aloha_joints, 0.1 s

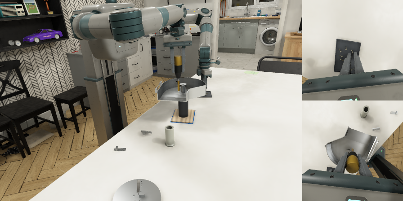R joints 92 25 -88 119 -87 92 -23, 484 -51 273, 0 1 -100, -89 -46 0, 36. L joints 88 47 -125 114 -108 58 114, 500 279 28, 0 0 -100, 66 -75 0, 11. Torso joints 748. Base. Camera 925 -927 563, -52 74 -42, 83 55 -8
[1.541, 0.825, -2.180, 1.993, -1.890, 1.008, 1.989, 0.08, 1.606, 0.437, -1.527, 2.084, -1.520, 1.600, -0.400, 0.28, 0.748, 0.000, 0.000, 0.000]

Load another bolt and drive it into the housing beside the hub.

[1.532, 0.822, -2.179, 1.986, -1.898, 1.004, 1.995, 0.08, 1.601, 0.434, -1.530, 2.084, -1.527, 1.597, -0.398, 0.00, 0.749, 0.000, 0.000, 0.000]
